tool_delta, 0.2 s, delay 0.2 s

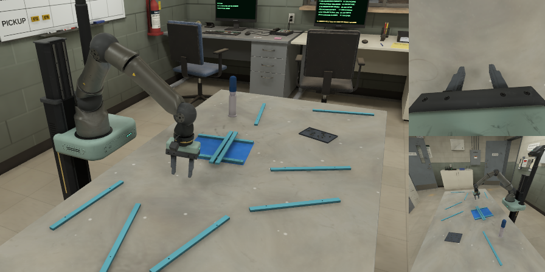R -90 661 1119, -9 100 2, -97 -9 23, 50. Base. Camera 725, -1 42 91, 100 2 0

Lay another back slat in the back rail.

R592527501504501497500
